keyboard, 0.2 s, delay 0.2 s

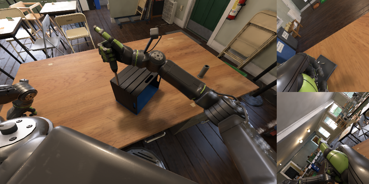R -150 199 305, -83 -10 -55, -54 -13 83, 0, tips 64 95 80, 22 35 62, 6 32 57, -11 29 54, -28 42 70. L -601 548 226, -6 100 1, 86 5 52, 2, tips 18 -35 107, 18 -60 108, 6 -44 74, -10 -40 66, -21 -39 60. Base. Camera 597, 0 81 59, 100 0 0

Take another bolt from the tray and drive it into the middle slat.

L> a17 f3 s31 k2 q3 j2 x1
